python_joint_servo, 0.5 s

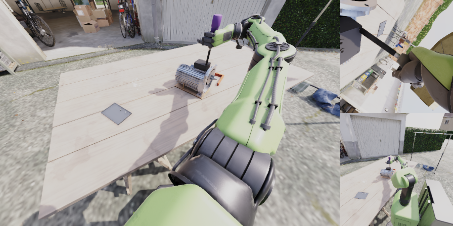R joints -7 98 33 96 0, 421 -648 296, 99 3 -13, -5 99 -15, 0, tips 22 60 120, 15 63 124, 6 39 72, -9 34 64. Torso joints 500. Base. Head -48 50. Camera 101 -56 491, 43 -48 -76, -74 -67 0
arm.servo_j([-0.125, 1.718, 0.569, 1.677, -0.003])
arm.gripper.move(0.000)
arm.move_thumb(0.022, 0.060, 0.120)
arm.move_index(0.015, 0.063, 0.124)
arm.move_middle(0.006, 0.039, 0.072)
arm.move_ring(-0.009, 0.034, 0.064)
torso.move(0.500)
base.move(0.000, 0.000, 0.000)
head.move(-0.838, 0.871)

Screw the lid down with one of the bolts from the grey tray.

arm.servo_j([-0.110, 1.716, 0.562, 1.685, 0.001])
arm.move_thumb(0.020, 0.081, 0.106)
arm.move_index(0.021, 0.033, 0.110)
arm.move_middle(0.007, 0.039, 0.068)
arm.move_ring(-0.009, 0.037, 0.061)
head.move(-0.836, 0.872)
